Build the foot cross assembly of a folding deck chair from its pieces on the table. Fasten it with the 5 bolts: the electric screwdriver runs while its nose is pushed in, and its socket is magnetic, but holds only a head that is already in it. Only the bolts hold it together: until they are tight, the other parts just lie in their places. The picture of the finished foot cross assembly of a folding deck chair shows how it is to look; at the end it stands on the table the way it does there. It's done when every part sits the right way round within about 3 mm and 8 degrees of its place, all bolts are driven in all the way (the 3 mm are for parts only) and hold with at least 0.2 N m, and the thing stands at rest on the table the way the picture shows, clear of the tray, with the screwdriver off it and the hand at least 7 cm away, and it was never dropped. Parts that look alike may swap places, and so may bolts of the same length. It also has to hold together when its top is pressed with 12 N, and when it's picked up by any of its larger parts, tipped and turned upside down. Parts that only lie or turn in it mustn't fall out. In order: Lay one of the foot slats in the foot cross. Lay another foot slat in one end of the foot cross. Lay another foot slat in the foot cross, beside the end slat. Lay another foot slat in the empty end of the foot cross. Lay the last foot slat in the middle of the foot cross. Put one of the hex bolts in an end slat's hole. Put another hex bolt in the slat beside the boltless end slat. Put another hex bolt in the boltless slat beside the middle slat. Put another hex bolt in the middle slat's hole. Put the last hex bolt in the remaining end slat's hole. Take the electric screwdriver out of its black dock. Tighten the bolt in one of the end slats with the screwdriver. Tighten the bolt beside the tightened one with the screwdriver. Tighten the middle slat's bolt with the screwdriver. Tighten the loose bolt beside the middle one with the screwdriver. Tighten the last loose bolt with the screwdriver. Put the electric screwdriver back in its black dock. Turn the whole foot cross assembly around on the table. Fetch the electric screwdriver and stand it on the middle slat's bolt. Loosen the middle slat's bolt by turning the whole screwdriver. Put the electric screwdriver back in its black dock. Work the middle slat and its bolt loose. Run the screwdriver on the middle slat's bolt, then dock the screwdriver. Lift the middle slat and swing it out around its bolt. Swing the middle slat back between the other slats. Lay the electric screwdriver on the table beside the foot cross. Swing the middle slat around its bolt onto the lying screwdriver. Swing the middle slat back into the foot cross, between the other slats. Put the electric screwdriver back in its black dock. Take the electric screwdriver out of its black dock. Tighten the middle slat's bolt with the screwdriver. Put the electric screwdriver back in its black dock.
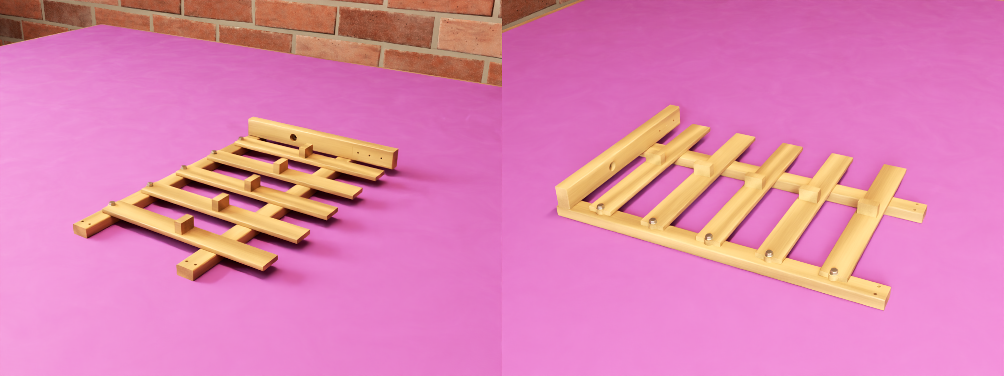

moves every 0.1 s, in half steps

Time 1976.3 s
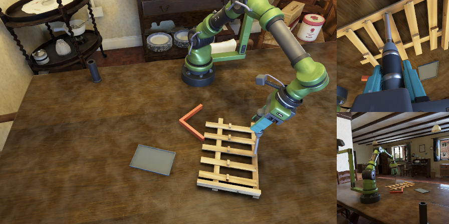C548 R569646366462592508462492408034e562573432

R501510499
R500510500
R500512500
hold
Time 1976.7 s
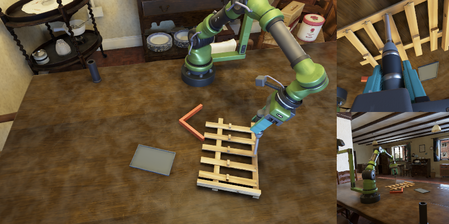C548 R569647366462592508463492408034e562574432

R500510500
hold
hold
hold
R500506500
